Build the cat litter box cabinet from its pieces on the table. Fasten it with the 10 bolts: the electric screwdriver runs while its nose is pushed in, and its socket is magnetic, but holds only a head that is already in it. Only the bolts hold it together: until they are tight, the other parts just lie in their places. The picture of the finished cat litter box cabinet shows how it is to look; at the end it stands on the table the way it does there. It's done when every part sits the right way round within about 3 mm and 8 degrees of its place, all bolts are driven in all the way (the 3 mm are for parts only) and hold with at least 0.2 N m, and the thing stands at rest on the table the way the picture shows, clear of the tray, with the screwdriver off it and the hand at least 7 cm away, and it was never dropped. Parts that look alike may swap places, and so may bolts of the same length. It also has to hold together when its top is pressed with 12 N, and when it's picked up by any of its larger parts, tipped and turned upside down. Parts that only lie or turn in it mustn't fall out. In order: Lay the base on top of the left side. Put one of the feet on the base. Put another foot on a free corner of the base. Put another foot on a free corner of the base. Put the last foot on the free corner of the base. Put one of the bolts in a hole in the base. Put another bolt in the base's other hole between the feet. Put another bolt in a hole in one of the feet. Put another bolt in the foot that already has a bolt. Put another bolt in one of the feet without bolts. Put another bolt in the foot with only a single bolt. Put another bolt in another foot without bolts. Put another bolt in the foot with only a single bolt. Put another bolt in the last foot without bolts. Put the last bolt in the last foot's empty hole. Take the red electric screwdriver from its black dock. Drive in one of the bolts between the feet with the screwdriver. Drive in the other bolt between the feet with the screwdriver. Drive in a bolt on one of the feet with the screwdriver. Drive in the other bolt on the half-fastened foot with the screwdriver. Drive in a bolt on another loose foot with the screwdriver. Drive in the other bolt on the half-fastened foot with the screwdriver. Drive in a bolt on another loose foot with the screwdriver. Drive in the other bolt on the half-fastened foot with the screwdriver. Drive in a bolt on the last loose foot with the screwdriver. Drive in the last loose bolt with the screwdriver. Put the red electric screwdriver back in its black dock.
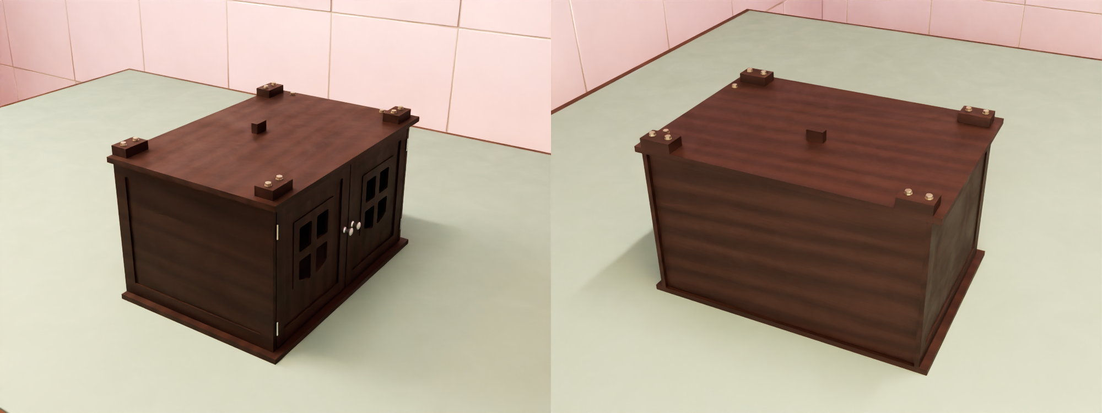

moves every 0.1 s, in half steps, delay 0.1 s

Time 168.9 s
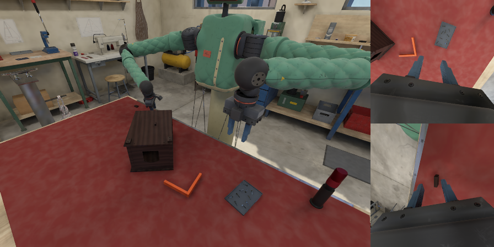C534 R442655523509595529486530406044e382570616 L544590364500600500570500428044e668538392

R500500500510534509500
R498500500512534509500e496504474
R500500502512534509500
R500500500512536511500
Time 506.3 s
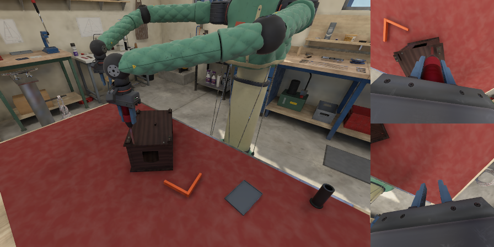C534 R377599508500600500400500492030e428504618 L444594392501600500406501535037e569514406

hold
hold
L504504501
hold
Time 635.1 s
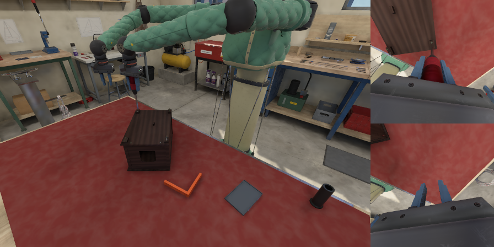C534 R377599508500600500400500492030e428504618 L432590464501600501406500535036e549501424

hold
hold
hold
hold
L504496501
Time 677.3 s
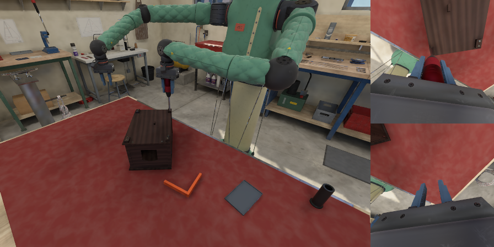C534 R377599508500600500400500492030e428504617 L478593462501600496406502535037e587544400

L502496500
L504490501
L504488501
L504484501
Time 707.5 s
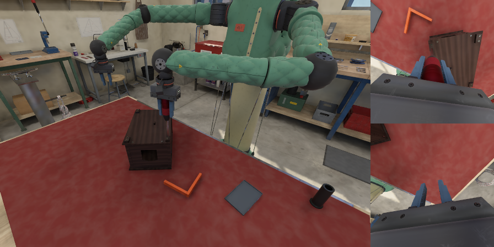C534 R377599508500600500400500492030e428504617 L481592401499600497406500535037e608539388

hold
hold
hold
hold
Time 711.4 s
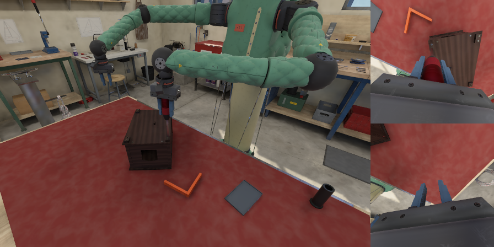C534 R376600507500600500400500492030e428504618 L481590401499600497406500535037e608539388

L506490501
hold
hold
hold
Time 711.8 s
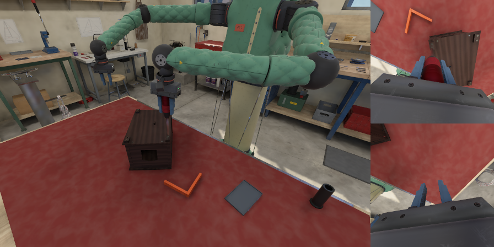C534 R377599508500600500400500492030e428504618 L481589401499600497406500535037e608538388

hold
hold
hold
hold
L502488492
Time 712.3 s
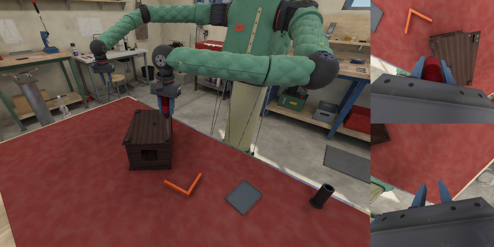C534 R377599508500600500400500492030e428504618 L481589401499600497406500535037e608538388

L503482480
L503480470
L504488468
L502492474500500500500
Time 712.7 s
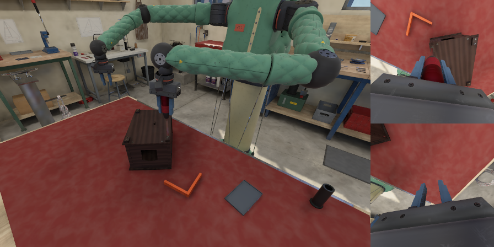C534 R377599508500600500400500492030e428504618 L481587397499600497406500535037e609536387

hold
L503494497
hold
hold
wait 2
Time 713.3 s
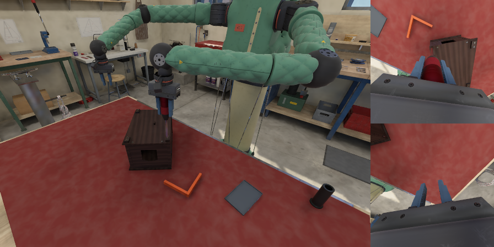C534 R377599508500600500400500492030e428504618 L481587394499600497406500535037e609536387

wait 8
L503496503
L502498509
L503504515
L503506513
L502506509
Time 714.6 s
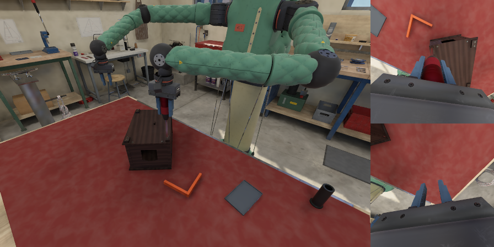C534 R377599508500600500400500492030e428504618 L481587396499600497406500535037e609536388

L503504503
L504504501
hold
L502496500
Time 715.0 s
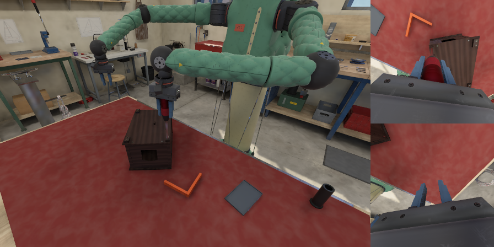C534 R377600508500600500400500492030e428504618 L481589396499600497406500535037e609538388

L504496501
L507496504
hold
L505496503
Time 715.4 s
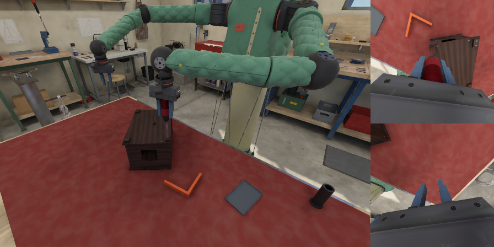C534 R377600508500600500400500492030e428504618 L481590397499600497406500535037e609538388

hold
L501496502
L500496500
L501496496
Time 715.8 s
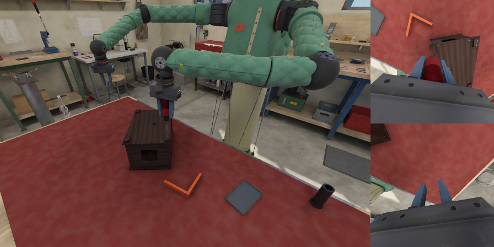C534 R377599508500600500400500492030e428504618 L481590397499600496406500535037e609538388

L505494497
L507494498
L506496499
L508496502
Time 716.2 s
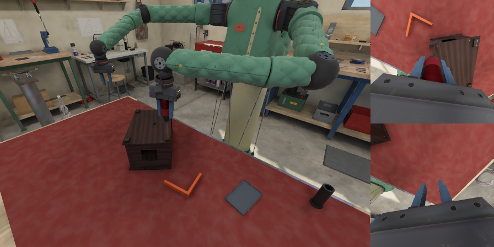C534 R377600508500600500400500492030e428504618 L481590396499600497406500535037e609538388

hold
L505496503
L501496502e478496507
L500496500
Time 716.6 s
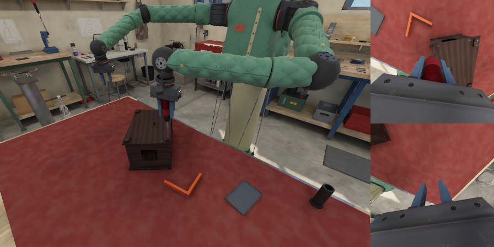C534 R377599508500600500400500492030e428504618 L482590397499600497406500535037e609538388

hold
hold
hold
hold
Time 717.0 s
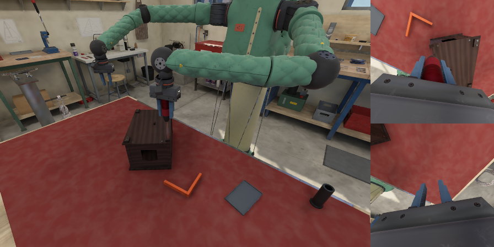C534 R377600508500600500400500492030e428504618 L481590397499600497406500535037e609537388

hold
L504500501
L504504501
L504506499
L502506499
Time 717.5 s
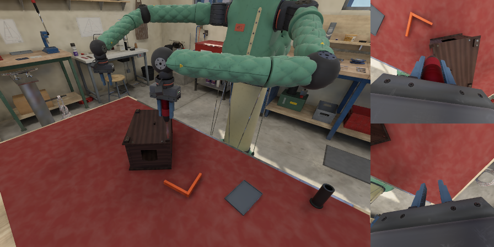C534 R377599508500600500400500492030e428504618 L481590397499600497406500535037e609538388

hold
L502506500
hold
L504504501
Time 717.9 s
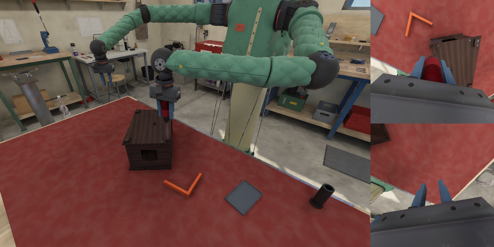C534 R377600508500600500400500492030e428504617 L481591397499600497406500535037e609538388

hold
hold
hold
L504506499
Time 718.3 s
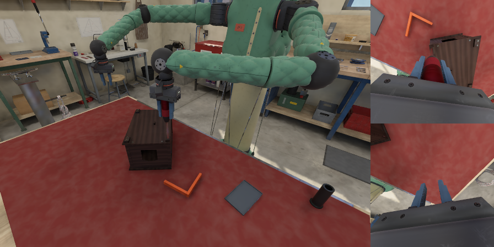C534 R377600508500600500400500492030e428504617 L481591397499600497406500535037e609538388

hold
hold
hold
hold
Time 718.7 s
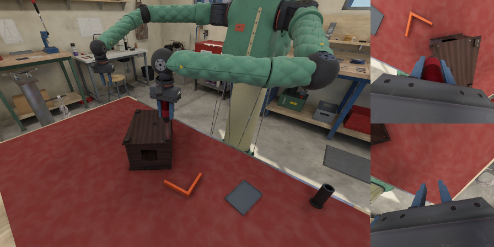C534 R377599508500600500400500492030e428504617 L481591397499600497406500535037e609538388

hold
hold
hold
hold
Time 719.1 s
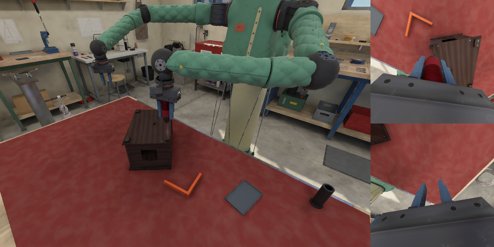C534 R377600508500600500400500492030e428504617 L481591397499600498406500535037e609538388

hold
hold
hold
L504504501
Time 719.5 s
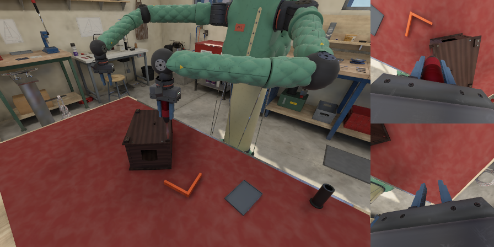C534 R377599508500600500400500492030e428504617 L481591397499600498406500535037e609538388

hold
hold
hold
L502506500
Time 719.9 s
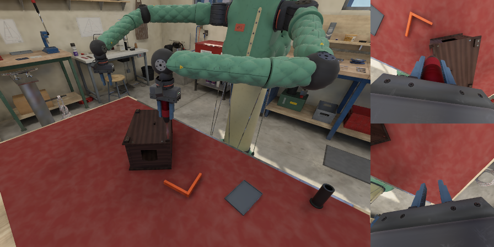C534 R377599508500600500400500492030e428504617 L481591397499600497406500535037e609538388

hold
L504504501
hold
L504504499
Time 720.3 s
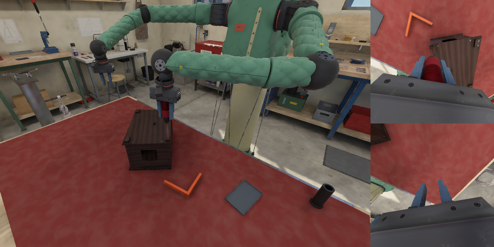C534 R377599508500600500400500492030e428504617 L481591397499600497406500535037e609538388

hold
hold
hold
L504506501
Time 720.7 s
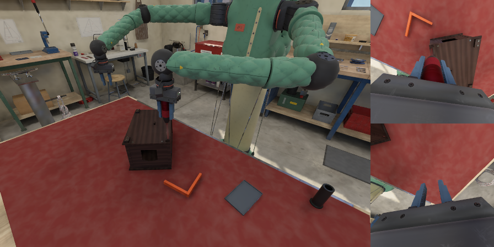C534 R377599508500600500400500492030e428504617 L481592397499600498406500535037e609538388

hold
hold
hold
hold
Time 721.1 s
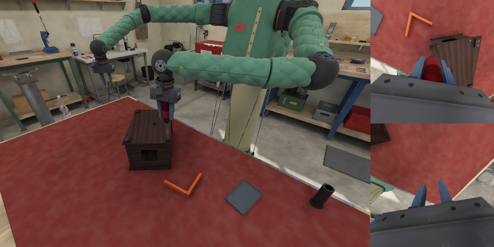C534 R377599508500600500400500492030e428504617 L481592397499600497406500535037e609539388

hold
hold
hold
hold
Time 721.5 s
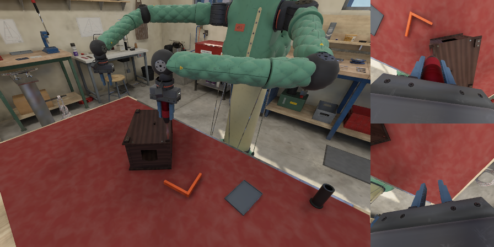C534 R377599508500600500400500492030e428504617 L481592397499600497406500535037e609539388

hold
L502506499
hold
L504504501
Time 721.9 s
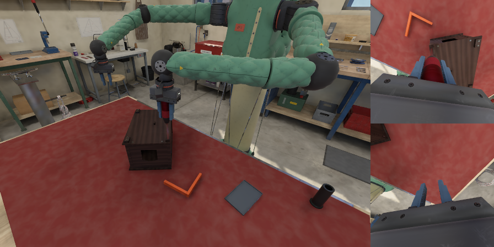C534 R377599508500600500400500492030e428504617 L481592397499600498406500535037e609539388

hold
hold
hold
hold
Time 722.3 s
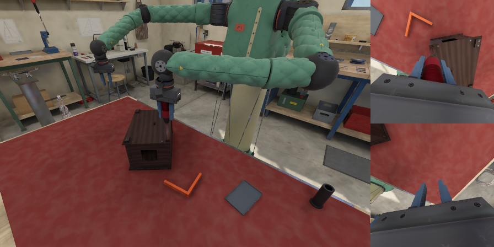C534 R377599508500600500400500492030e428504617 L481592397499600497406500535037e609539388

L502504499
hold
L504506501
L504504501
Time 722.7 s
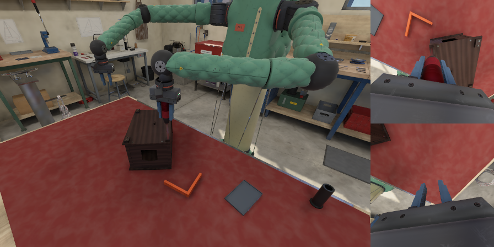C534 R377599508500600500400500492030e428504617 L481592397499600498406500535037e609539388

hold
L504504499
hold
hold
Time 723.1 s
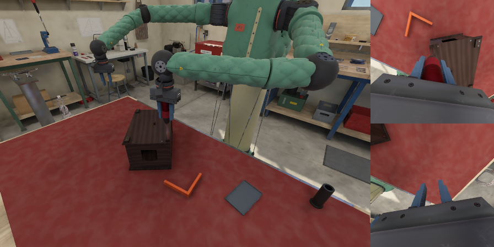C534 R377599508500600500400500492030e428504617 L481592397499600497406500535037e609539388

hold
hold
L502506500
hold
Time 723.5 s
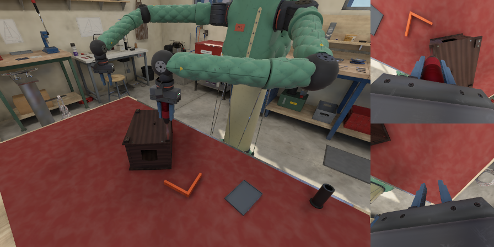C534 R377599508500600500400500492030e428504617 L481592397499600497406500535037e609539388

hold
L504502499
hold
hold
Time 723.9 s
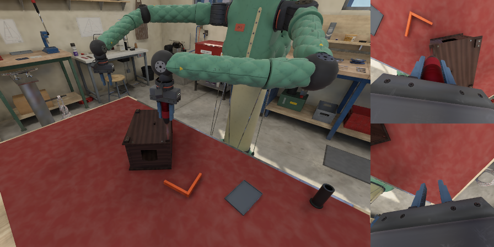C534 R377599508500600500400500492030e428504617 L481592397499600497406500535037e609539388

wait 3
L504500501
L504494501
L504490501
L504486501
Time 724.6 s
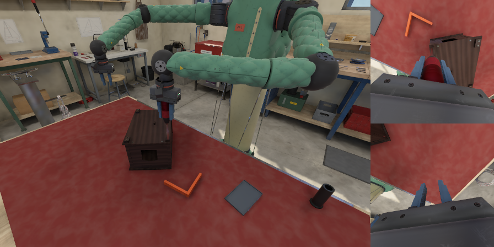C534 R377600508500600500400500492030e428504617 L481592397499600497406500535037e609539388

L504480501
L502474500
hold
hold
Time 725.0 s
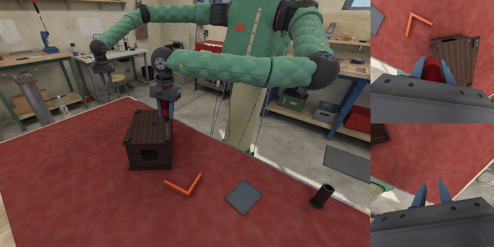C534 R377600507500600500400500492030e428504618 L481589396499600497406500535037e609538388

L504496501
hold
hold
hold
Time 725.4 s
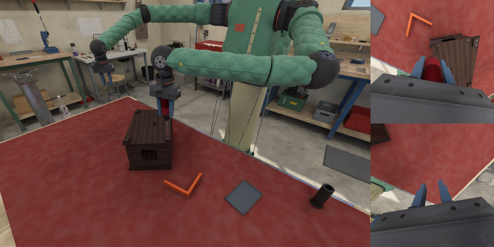C534 R377599508500600500400500492030e428504618 L481589397499600497406500535037e609537388

hold
hold
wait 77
L504492501
L504482501
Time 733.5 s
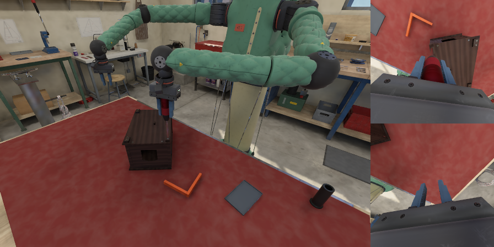C534 R377600508500600500400500492030e428504618 L481589397499600497406500535037e609537388

L504470501
L504458501
L513454499
L537458490
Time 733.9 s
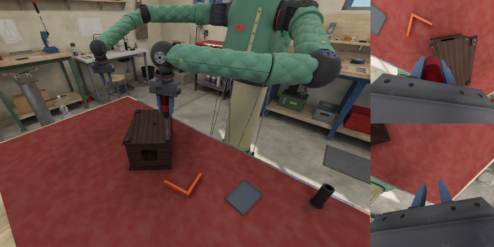C534 R377600508500600500400500492030e428504618 L481584397499600497406500535037e609536387

L566470483e543490486
L589490474
L602504471
L608514468e586510484
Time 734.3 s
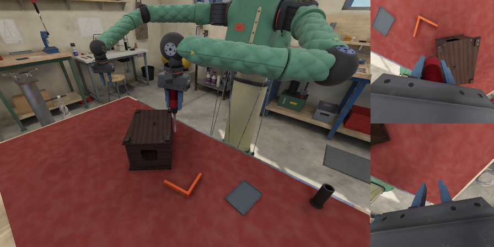C534 R377599508500600500400500492030e428503618 L492579393499600496406500535037e620533383

L608512470
L606510470
L604508471
L604510471e585500498
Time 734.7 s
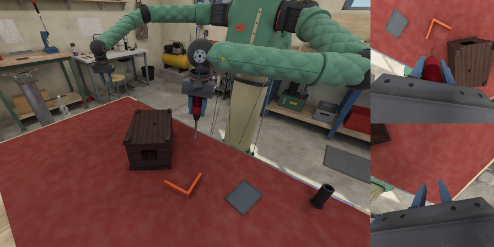C534 R377599508500600500400500492030e428504618 L514582387499600497406500535037e642535380

L605510472
L608510468
L608508470
L604510471e584492510
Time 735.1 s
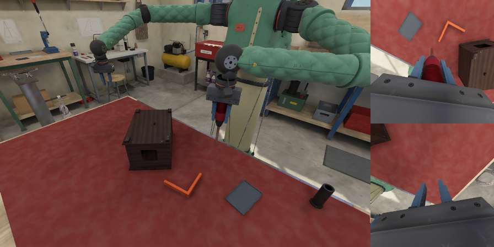C534 R377599508500600500400500492030e428504618 L536585380499600497406500535037e664534380

L604510471
L604510469
L606510470
L604510469
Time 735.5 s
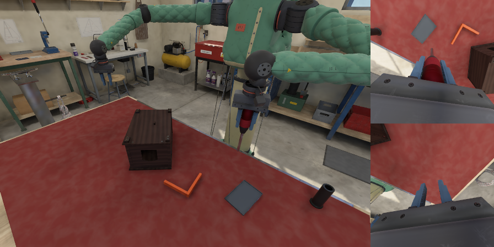C534 R377599508500600500400500492030e428504617 L557588373499600497406500535037e685532383

L606510470e579482523
L605510472
L606508470
L604508471
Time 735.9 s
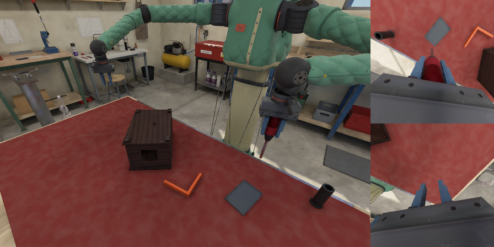C534 R377599508500600500400500492030e428505617 L579591367499600497406500535037e705527388

L606508470
L604508471
L606508470
L604508471
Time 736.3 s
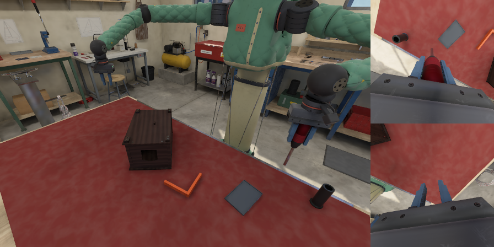C534 R377599508500600500400500492030e428505617 L600594360499600497406500535037e722522397

L604510471
L604510471
L601514473
L601524475
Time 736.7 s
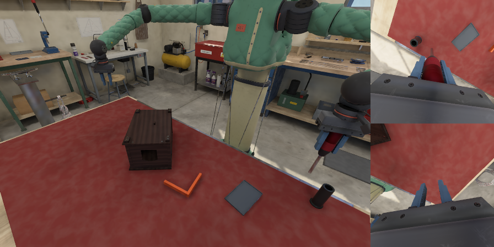C534 R377599508500600500400500492030e428505617 L622597353499600497406500535037e737516405

L588538478
L557556485
L530570493
L511576498e476522480
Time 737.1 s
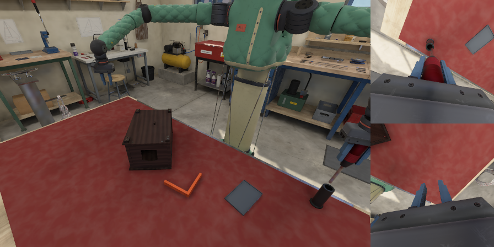C534 R377599508500600500400500492030e428505617 L639605348499600497406500535037e744513412

L501574502
L500568502500500500500
L501564506
L501554504
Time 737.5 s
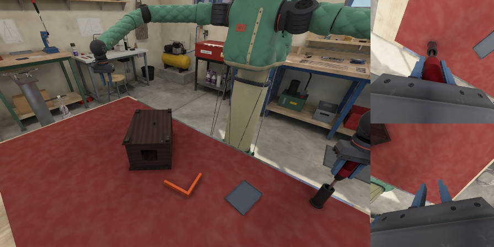C534 R377599507500600501400500492030e428505617 L640622347499600497406500535037e741516409

L501544504
L500534502
L500524502
L499516504
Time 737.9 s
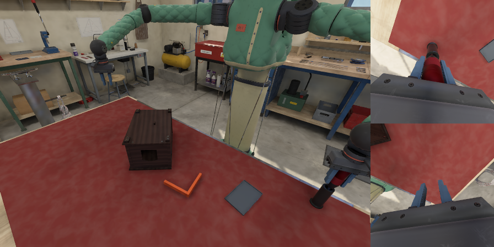C534 R377599507500600500400500492030e428505617 L640633347499600497406500535037e738520408

L501510504
L501502502
L502500500
hold
